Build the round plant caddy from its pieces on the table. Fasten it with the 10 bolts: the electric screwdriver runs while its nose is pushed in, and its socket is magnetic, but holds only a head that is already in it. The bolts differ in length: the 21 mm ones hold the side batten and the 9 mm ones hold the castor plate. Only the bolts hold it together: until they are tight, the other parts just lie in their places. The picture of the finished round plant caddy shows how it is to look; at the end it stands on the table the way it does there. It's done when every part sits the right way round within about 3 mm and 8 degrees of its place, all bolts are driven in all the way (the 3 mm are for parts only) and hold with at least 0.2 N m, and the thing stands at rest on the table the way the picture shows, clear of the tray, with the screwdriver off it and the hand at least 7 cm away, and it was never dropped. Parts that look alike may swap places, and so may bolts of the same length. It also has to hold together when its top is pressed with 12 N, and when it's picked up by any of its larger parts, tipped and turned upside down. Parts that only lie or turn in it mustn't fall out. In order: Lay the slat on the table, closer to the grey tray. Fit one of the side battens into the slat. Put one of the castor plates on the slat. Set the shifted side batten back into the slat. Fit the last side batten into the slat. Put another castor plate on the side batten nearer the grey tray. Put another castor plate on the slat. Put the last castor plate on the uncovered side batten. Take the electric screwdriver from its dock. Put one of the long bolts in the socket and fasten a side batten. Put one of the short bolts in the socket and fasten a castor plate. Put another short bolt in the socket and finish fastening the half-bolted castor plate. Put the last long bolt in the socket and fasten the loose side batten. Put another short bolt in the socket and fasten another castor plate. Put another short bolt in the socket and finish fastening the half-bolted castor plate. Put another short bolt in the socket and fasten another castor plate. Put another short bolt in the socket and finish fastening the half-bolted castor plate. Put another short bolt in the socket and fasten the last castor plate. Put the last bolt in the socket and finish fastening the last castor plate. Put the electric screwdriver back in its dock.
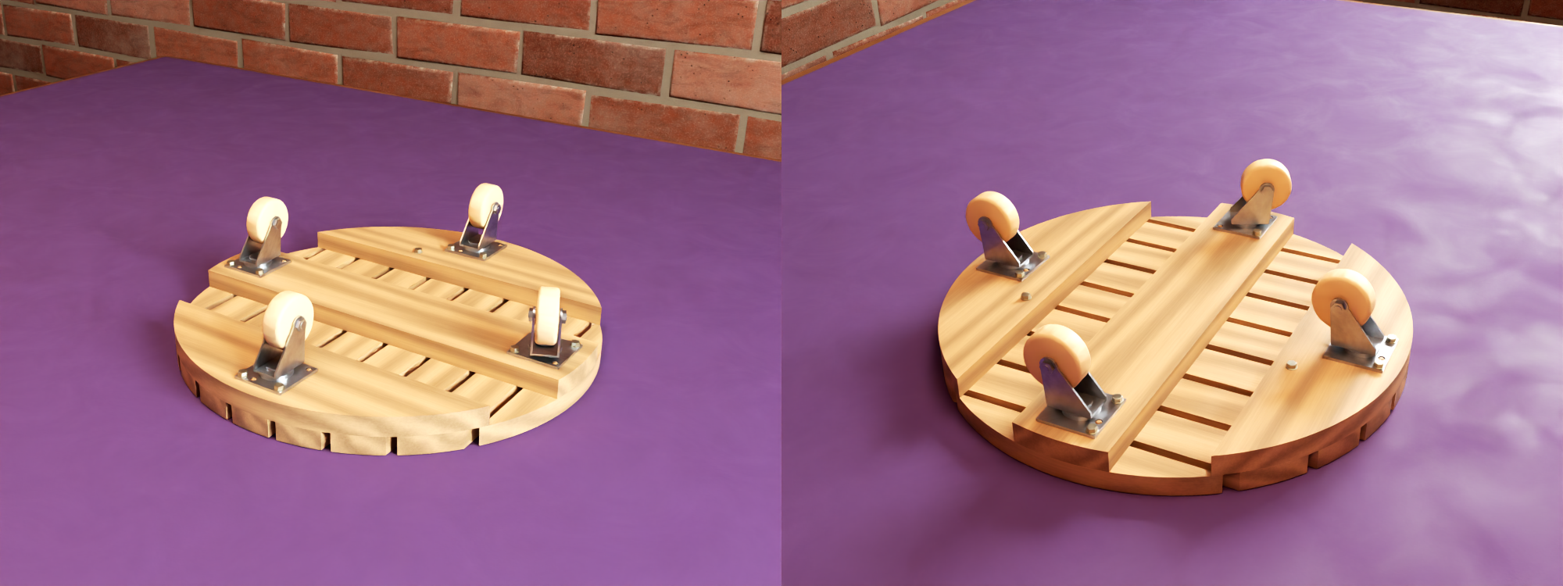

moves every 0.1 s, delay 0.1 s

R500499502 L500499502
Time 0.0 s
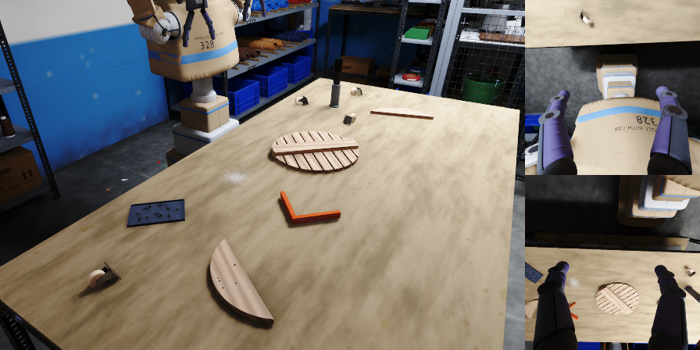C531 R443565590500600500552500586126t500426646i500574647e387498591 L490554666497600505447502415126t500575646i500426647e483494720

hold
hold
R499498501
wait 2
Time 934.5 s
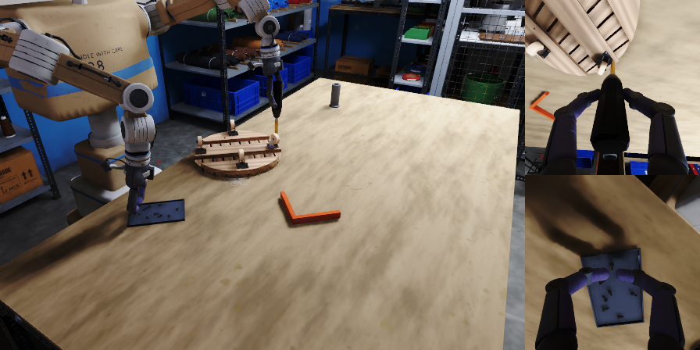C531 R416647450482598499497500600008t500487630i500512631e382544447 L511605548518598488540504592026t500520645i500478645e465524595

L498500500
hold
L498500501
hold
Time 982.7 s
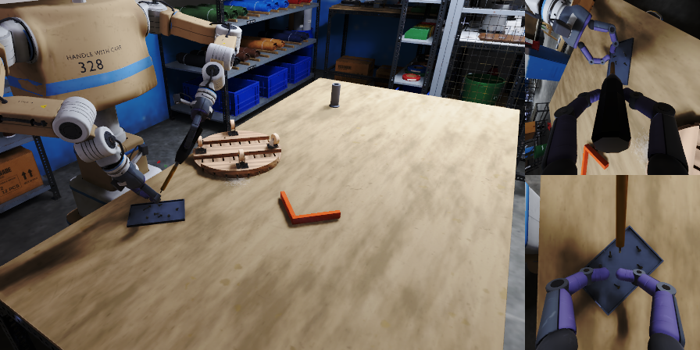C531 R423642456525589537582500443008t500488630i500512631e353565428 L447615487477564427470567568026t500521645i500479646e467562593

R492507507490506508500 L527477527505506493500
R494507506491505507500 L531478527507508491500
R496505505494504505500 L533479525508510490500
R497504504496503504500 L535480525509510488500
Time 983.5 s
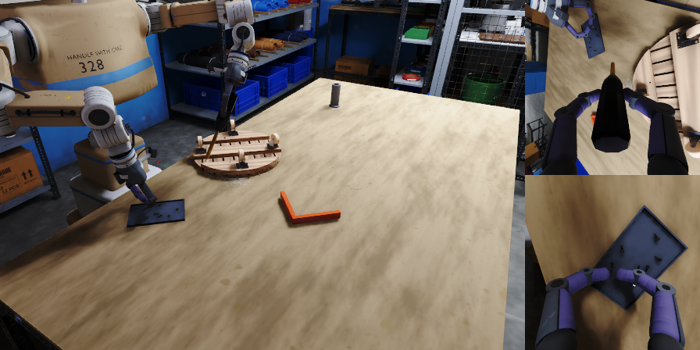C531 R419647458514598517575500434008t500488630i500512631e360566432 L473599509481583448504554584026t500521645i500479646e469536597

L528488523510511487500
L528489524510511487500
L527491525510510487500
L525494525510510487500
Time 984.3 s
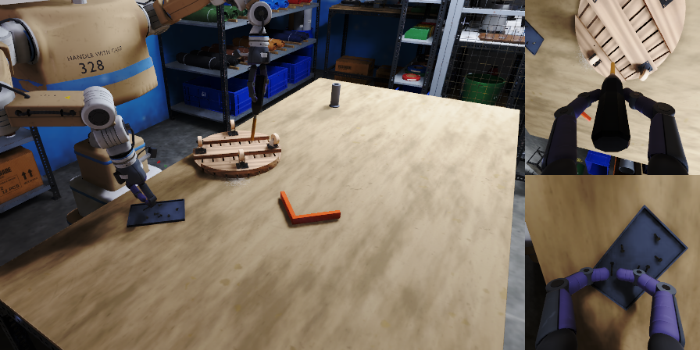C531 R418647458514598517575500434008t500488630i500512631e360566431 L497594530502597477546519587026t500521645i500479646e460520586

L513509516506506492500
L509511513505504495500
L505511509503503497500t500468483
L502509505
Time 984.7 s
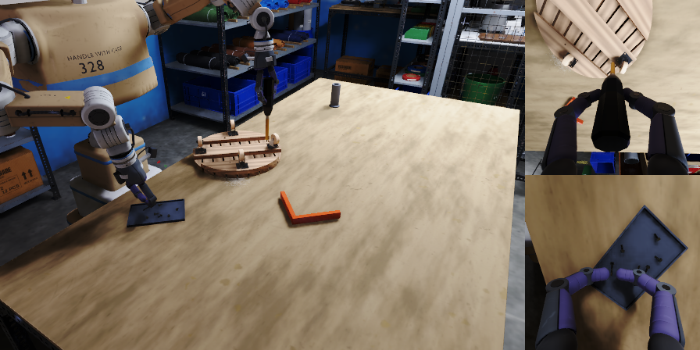C531 R418647458514598517575500434008t500488630i500512631e360566431 L504599537512598486555505583026t500521645i500479646e460521586

L499507503500500499500
L498504502
L498501502
hold
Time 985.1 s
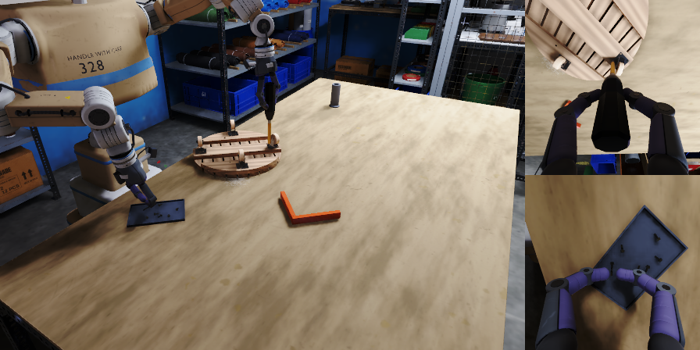C531 R419647458514598517575500434008t500488630i500512631e359566431 L505603538513598487557504582026t500521645i500479646e461523587

hold
hold
hold
hold
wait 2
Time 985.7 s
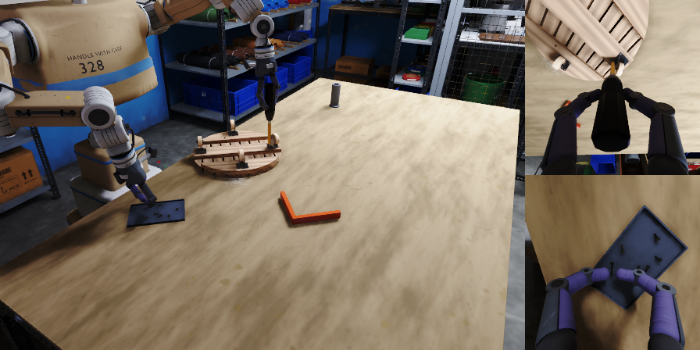C531 R418647458514598517575500434008t500488630i500512631e360566431 L505603538513598487557504582026t500521645i500479646e462523587

hold
hold
hold
hold
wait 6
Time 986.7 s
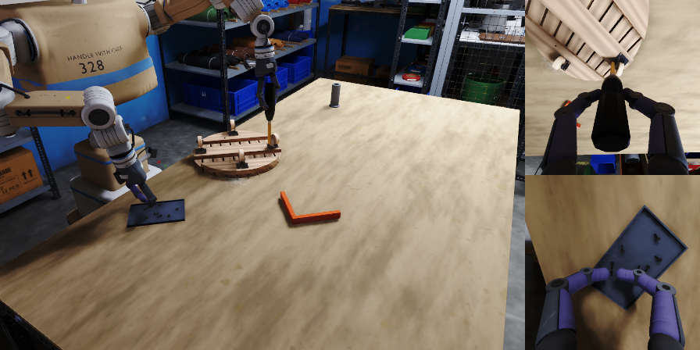C531 R418647458514598517575500434008t500488630i500512631e360566431 L505603538513598487557504582026t500521645i500479646e462523587

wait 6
Li500544474
hold
hold
hold
hold
L499499502
L500499503
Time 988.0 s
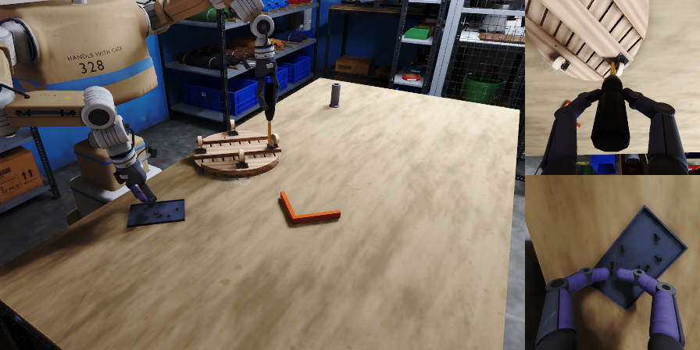C531 R418647458514598517575500434008t500488630i500512631e360566431 L505603538513598487557504582026t500521645i500479646e462523587

L499499503
L498500502
L498500501
L498500501
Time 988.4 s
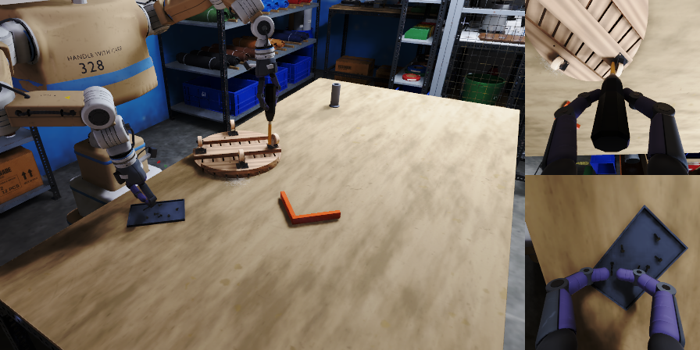C531 R418647458514598517575500434008t500488630i500512631e360566431 L505604538513598487557504582026t500521645i500479646e462523588

L498500501
L498501502
hold
L498500502
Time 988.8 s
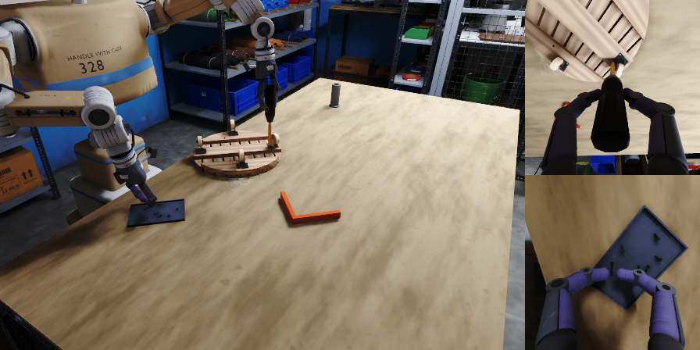C531 R418647458514598517575500434008t500488630i500512631e360566431 L505605538513598487557504582026t500521645i500478646e462524588

hold
hold
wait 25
L498497502
L498496502
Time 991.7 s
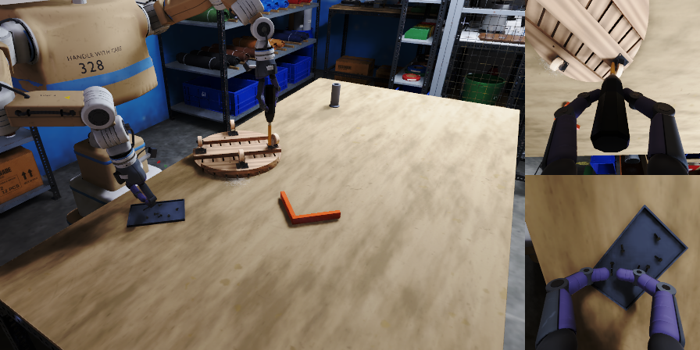C531 R418647458514598517575500434008t500488630i500512631e360566431 L505605538513598487557504582026t500521645i500478646e462524588

hold
L498497501i500545473
L498498501
hold
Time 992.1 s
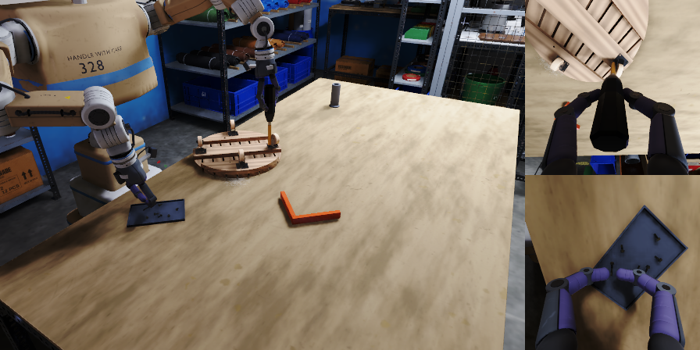C531 R419647458514598517575500434008t500488630i500512631e360566431 L505605538513598487557504582026t500521645i500478646e462523588

R499499501 L499500501
hold
L498500502
L498501502
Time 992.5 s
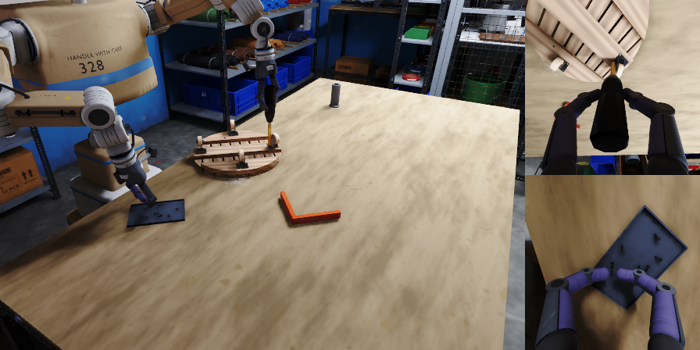C531 R418647458514598517575500434008t500488630i500512631e360566431 L505605538513598487557504582026t500521645i500478646e462524588

hold
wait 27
L499499501
L498496501
L498496501
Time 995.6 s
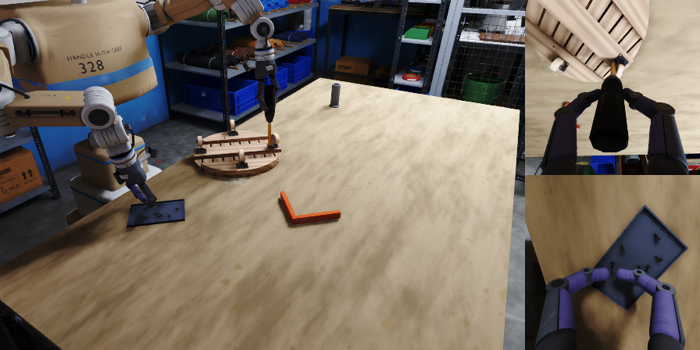C531 R418647458514598517575500434008t500488630i500512631e360566432 L505605538513598487557504582026t500520645i500478646e462524588

L498496501
L498497502
L498498502
L498499501
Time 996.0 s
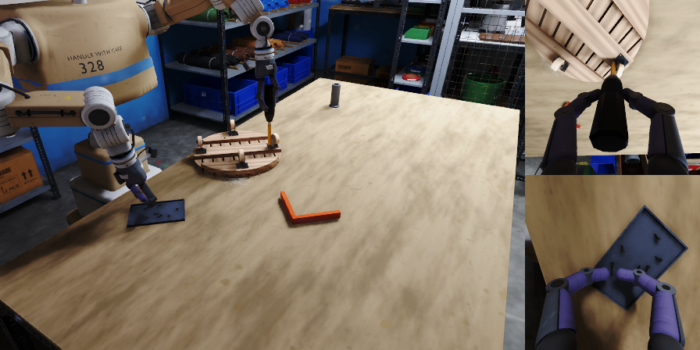C531 R419647458514598517575500434008t500488630i500512631e360566431 L505604538513598487557504582026t500520645i500478646e462523588

L498500501
L498500501
hold
L499499502
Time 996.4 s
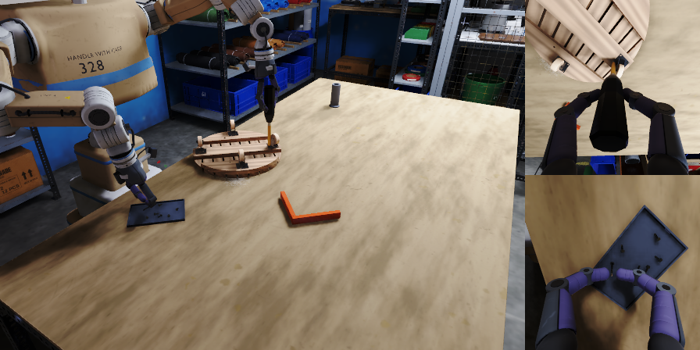C531 R419647458514598517575500434008t500488630i500512631e360566431 L504605538513598487557504582026t500520645i500478646e462524588

hold
hold
L498498501
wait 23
L499498500
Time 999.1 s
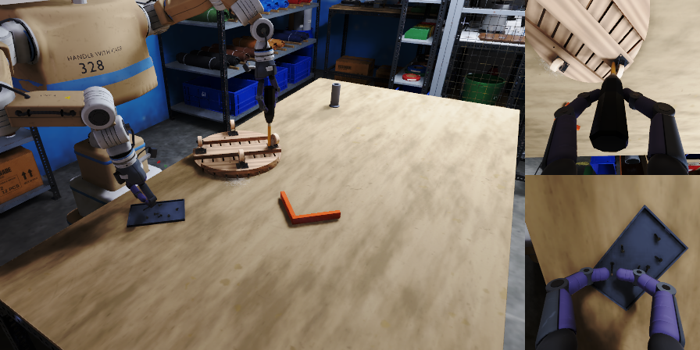C531 R418647458514598517575500434008t500488630i500512631e360566431 L504605538513598487557504582026t500520645i500478646e462524588

L499499500
L498500501
hold
L498499502
